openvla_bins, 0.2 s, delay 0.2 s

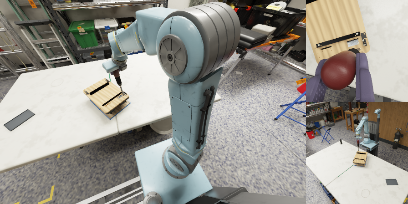R -194 -180 568, -37 25 90, 71 -55 44, 34. Base. Camera 646, 0 -62 -78

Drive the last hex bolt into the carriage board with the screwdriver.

143 110 139 128 126 126 91 128 128 128
